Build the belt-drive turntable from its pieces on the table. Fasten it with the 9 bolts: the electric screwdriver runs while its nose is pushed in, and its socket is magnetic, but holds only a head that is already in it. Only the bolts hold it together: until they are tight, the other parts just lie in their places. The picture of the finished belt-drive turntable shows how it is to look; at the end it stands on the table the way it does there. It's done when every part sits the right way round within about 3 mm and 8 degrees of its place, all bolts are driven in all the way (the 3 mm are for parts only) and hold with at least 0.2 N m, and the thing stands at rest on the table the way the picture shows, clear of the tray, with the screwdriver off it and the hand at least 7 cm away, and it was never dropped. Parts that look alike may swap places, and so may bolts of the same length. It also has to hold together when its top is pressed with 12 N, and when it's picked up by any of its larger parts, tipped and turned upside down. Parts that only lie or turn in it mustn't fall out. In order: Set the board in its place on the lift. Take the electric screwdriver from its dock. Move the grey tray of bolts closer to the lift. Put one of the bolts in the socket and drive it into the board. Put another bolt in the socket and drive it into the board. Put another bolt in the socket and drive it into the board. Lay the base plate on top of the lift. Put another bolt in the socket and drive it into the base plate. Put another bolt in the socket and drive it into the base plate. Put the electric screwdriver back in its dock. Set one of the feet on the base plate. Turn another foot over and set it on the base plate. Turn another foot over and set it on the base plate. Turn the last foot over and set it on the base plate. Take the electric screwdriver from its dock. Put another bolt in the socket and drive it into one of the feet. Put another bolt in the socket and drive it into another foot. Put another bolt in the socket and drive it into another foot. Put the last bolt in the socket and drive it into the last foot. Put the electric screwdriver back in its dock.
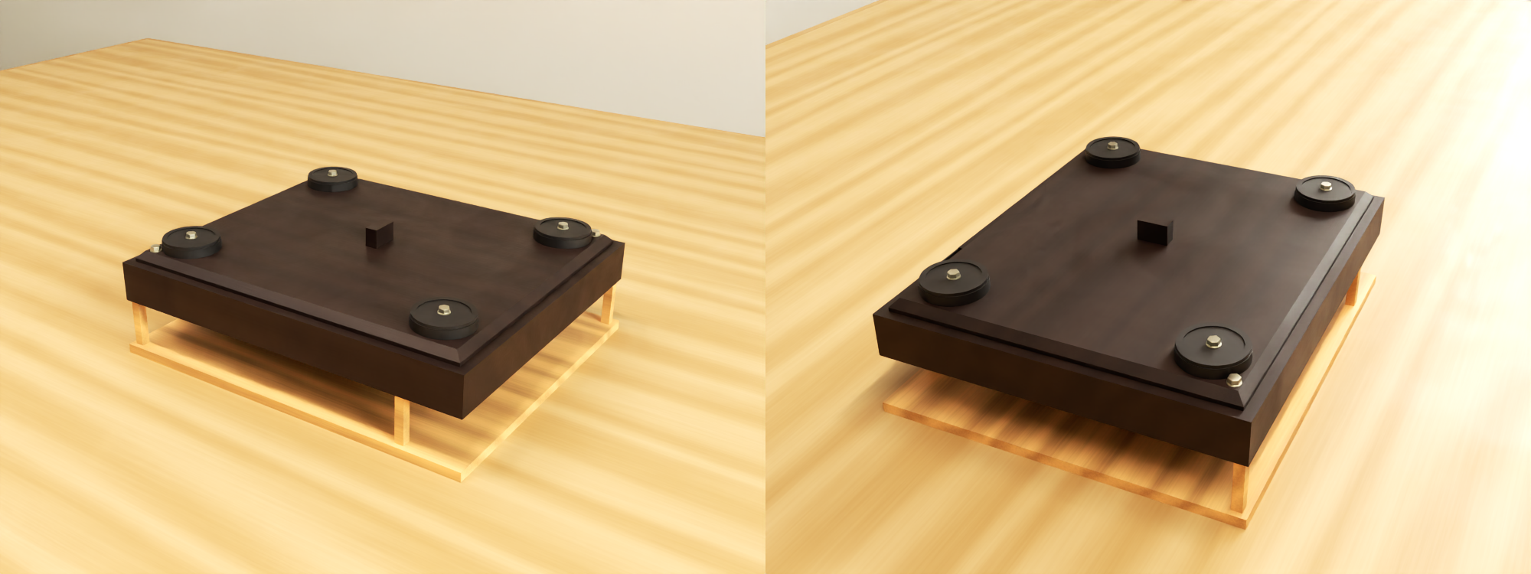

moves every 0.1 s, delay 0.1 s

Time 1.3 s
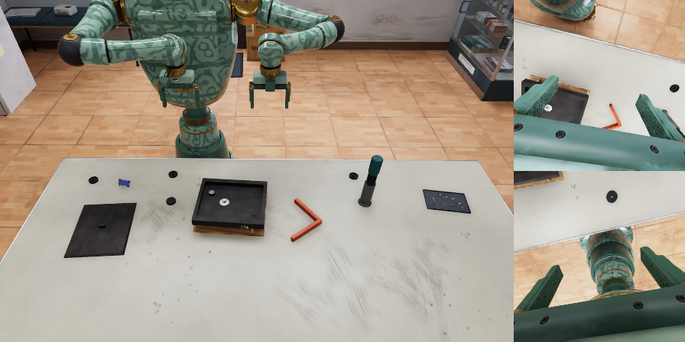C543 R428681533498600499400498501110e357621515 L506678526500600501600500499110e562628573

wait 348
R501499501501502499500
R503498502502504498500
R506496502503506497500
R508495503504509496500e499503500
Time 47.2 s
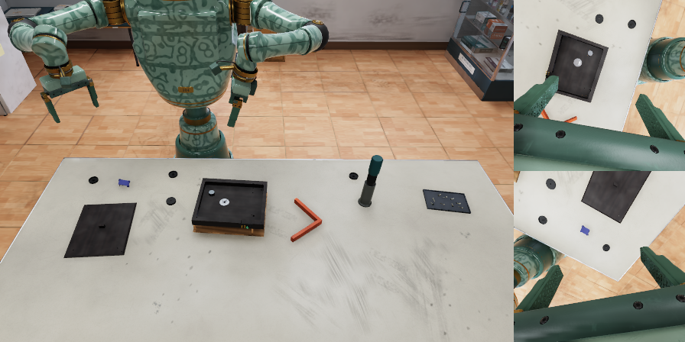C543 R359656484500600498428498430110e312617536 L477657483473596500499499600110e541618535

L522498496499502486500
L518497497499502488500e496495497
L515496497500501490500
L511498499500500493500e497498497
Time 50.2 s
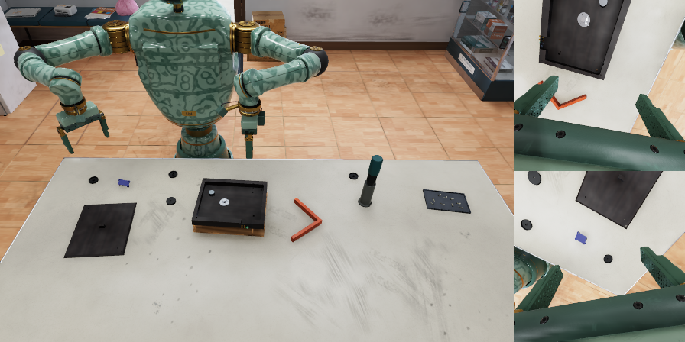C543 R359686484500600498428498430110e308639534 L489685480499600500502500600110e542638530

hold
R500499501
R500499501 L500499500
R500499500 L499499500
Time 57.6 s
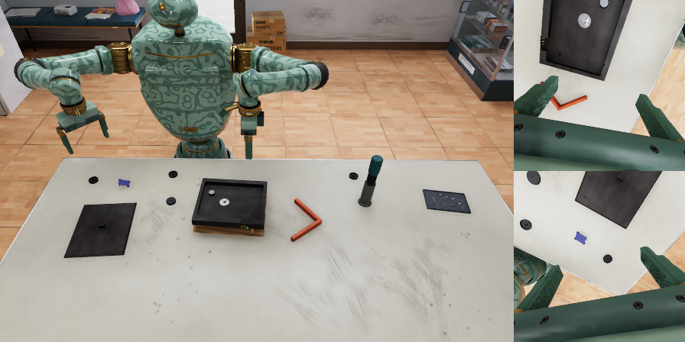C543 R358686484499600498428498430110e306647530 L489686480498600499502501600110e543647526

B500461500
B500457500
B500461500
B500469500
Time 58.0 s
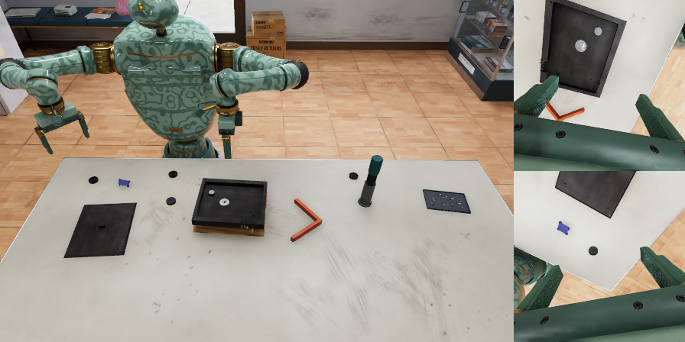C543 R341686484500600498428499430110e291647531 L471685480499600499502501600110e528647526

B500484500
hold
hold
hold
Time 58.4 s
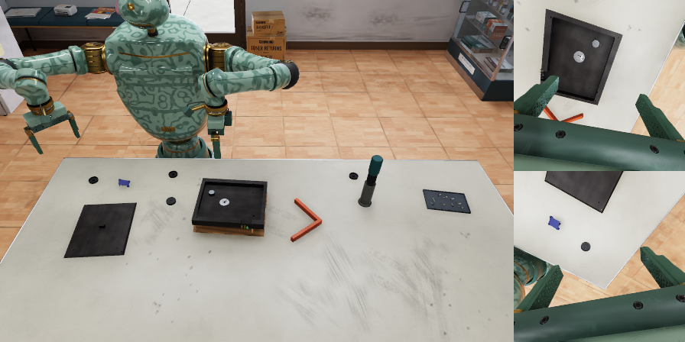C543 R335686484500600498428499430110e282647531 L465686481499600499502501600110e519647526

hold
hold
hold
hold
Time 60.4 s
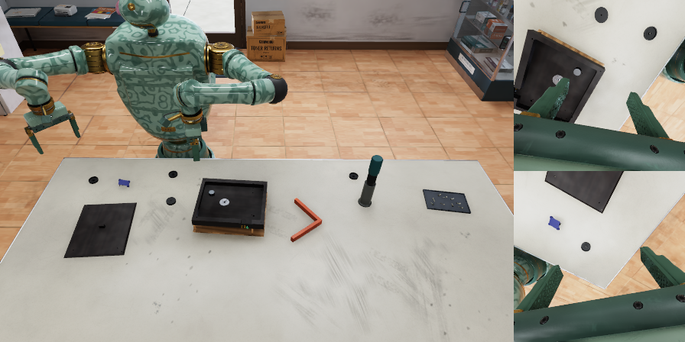C543 R335686484499600498428498430110e283647531 L441697487497600501479498598082e508656515

L455521511502487502491
L455520511502487501500e465524484
L455519511501488501490
L455519511501488501500
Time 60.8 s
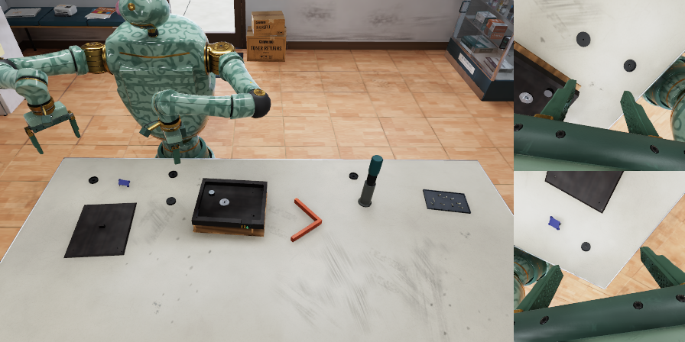C543 R335686484499600498428498430110e283647531 L422706492495600504461494592064e493665507

L455520511502488502491
L455520511502488502500
L455520511502487501491
L455520511502487501500e459522500
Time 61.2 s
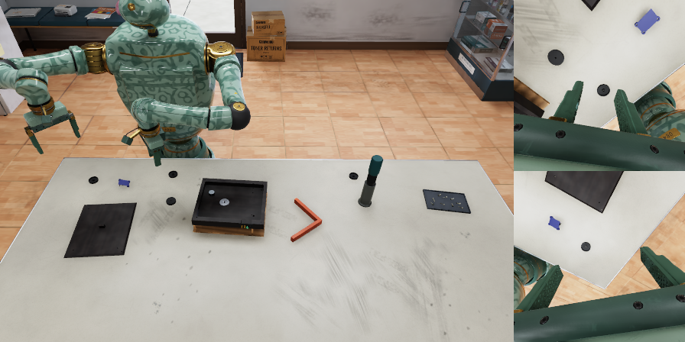C543 R335686484499600498428498430110e283647531 L402715496492600506445491583045e476674504

L456519511502488501491
L457520511502488501500e462514504
L461523511501489501497
L472527508501492501500e477512506
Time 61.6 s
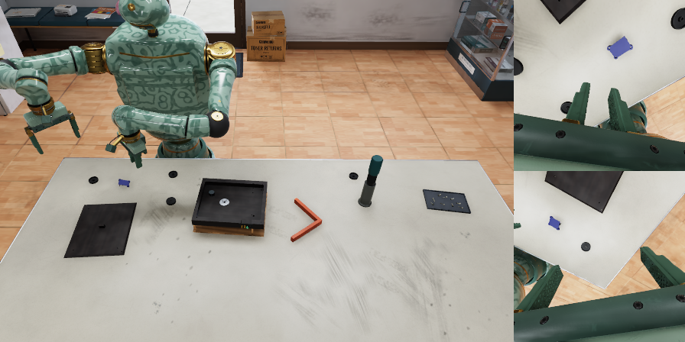C543 R335686484499600498428498430110e283647531 L383724501491599508430488570027e459682504

L485528504
L495522501500499501500e497507503
L500514500
L501506499
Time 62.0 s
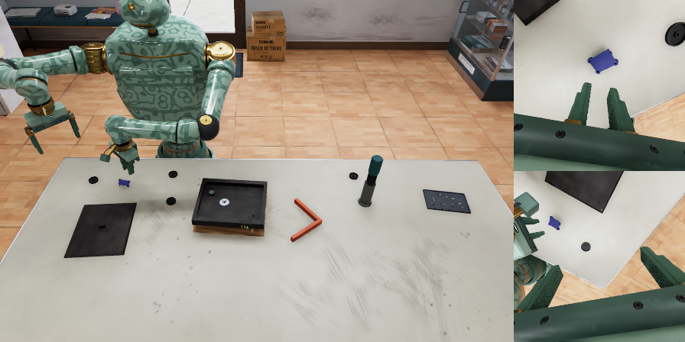C543 R335686484500600498428498430110e283647531 L374735504490599509425486565024e452686507

hold
hold
hold
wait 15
L500500501500500500497
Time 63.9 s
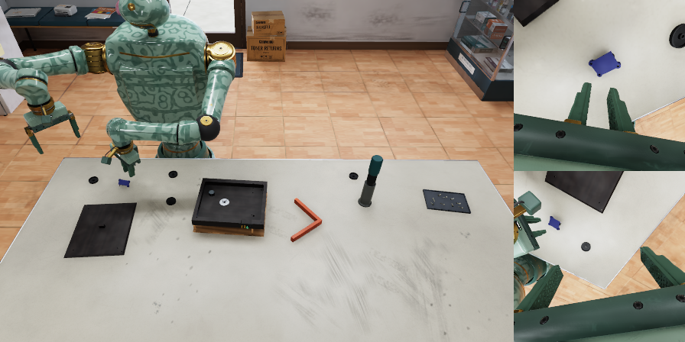C543 R335686484500600498428499430110e283647531 L374737504489599508425486565024e452687507

L500503501
L499508501500500500495
L498514501
L497518501
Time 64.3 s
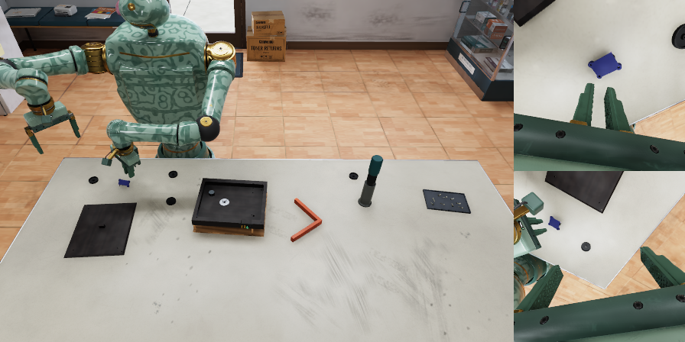C543 R335686484500600498428498430110e283647531 L374739504489599508425486565016e452688507

L498515500
L499510500499499500500
L500505500
L500501501500500500500
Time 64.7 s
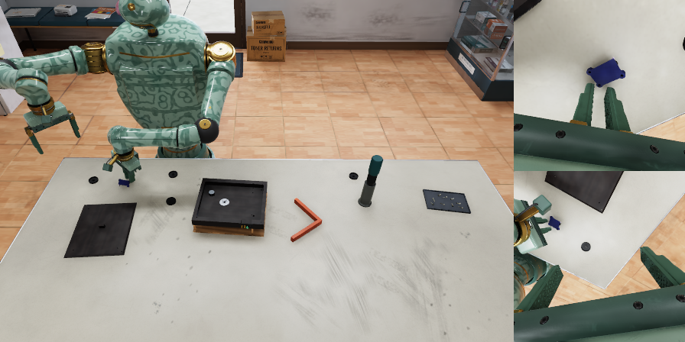C543 R335686484500600498428499430110e283647531 L373745504489599508425487564016e451691509

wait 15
L501500500
L500501500
L500501500
L500502501
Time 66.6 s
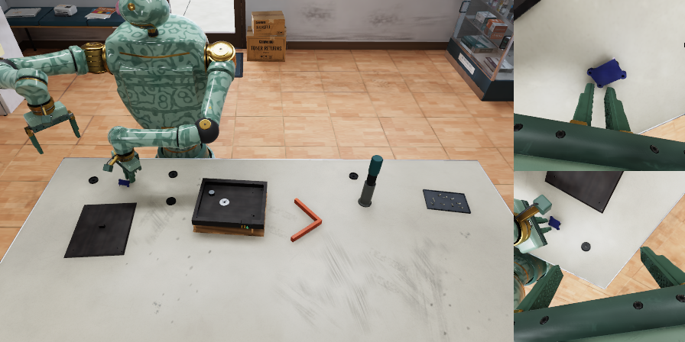C543 R335686484500600498428499430110e283647531 L373746504489599508425487564016e451691509

L501503501
L501504501
L500503501
L500503501
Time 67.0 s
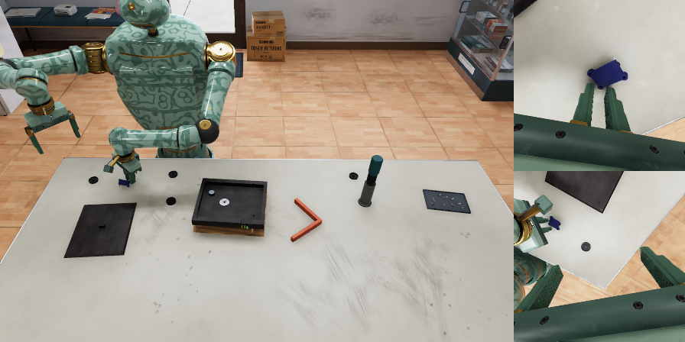C543 R335686484500600498428499430110e283647531 L373747504489599508425487564016e451692509

L500500500
hold
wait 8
L499499500
L499499499500500500497
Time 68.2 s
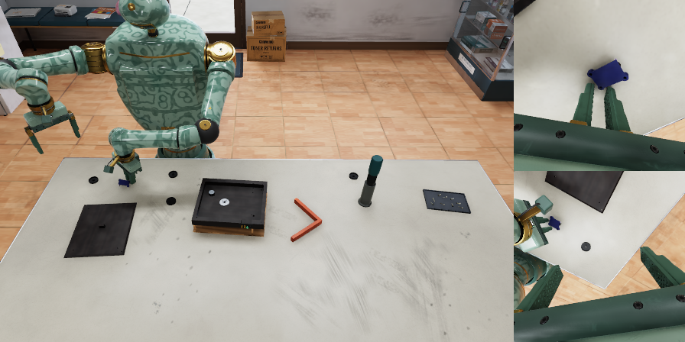C543 R335686484500600498428498430110e283647531 L373747504489599508425487564016e451692509

hold
hold
L500500501500500500497
hold
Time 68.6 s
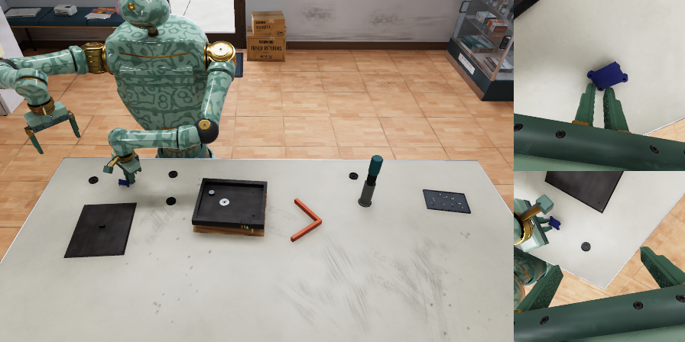C543 R335686484500600498428499430110e283647531 L373747503489599508425487564013e450692509

L500500501500500500497
L500499500
hold
hold
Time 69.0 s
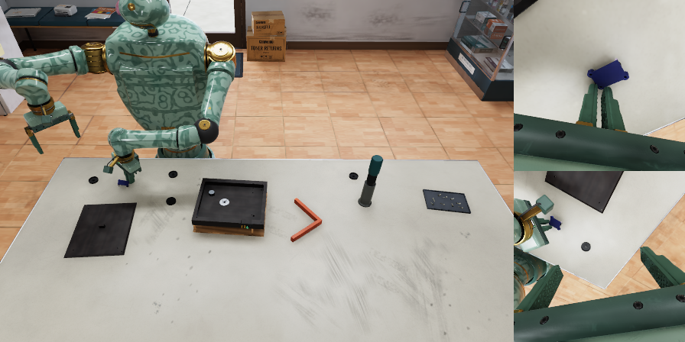C543 R335686484500600498428499430110e283647531 L373747503489599508425487564008e450692509

hold
L500500501500500500496
hold
hold
L500499500499500500509
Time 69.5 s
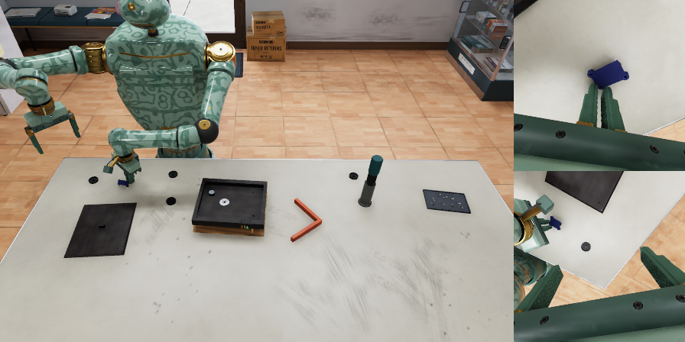C543 R335686484500600498428499430110e283647531 L373747504489599508425487564007e450692509

L500499500500500500505
L500499501500500500500
L500500501
hold
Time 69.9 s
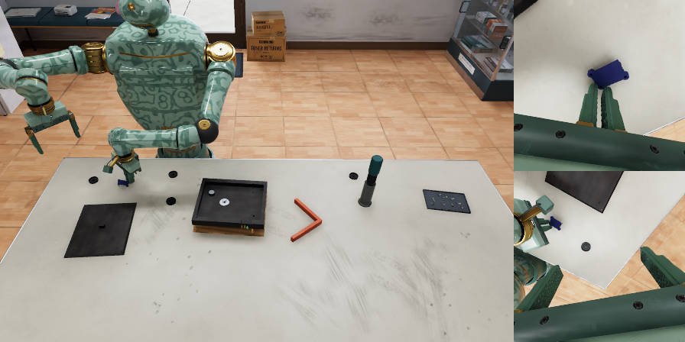C543 R335686484500600498428499430110e283647531 L373747504490599508425487564007e450692509

hold
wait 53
L500496500
L500491500
L502482499500499500500
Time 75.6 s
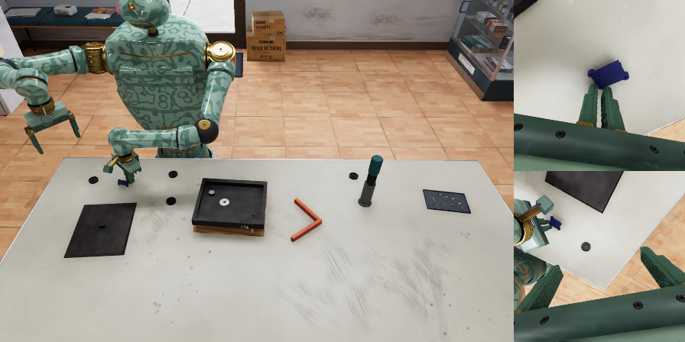C543 R335686484500600498428499430110e283647531 L373747504489599508425487564007e450692509

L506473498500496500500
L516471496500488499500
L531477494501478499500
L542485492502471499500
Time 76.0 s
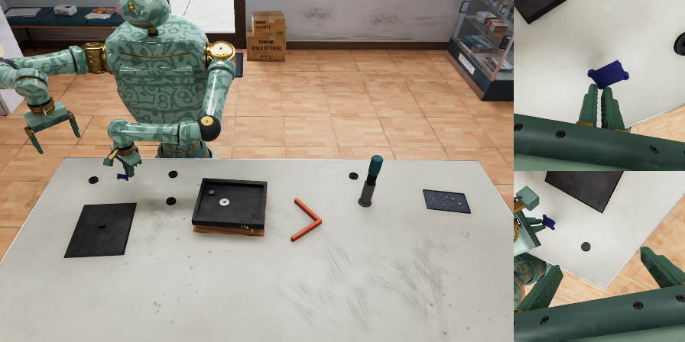C543 R335686484500600498428499430110e283647531 L376737502489599506419487557007e454687507

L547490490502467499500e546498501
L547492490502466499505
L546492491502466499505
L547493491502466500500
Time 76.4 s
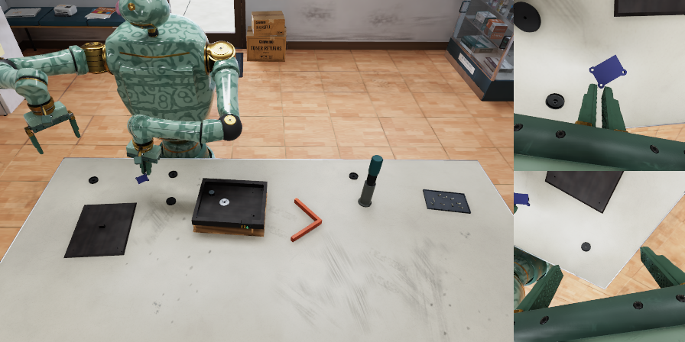C543 R335686484500600498428499430110e283646531 L395731498487599503402487514009e473686507

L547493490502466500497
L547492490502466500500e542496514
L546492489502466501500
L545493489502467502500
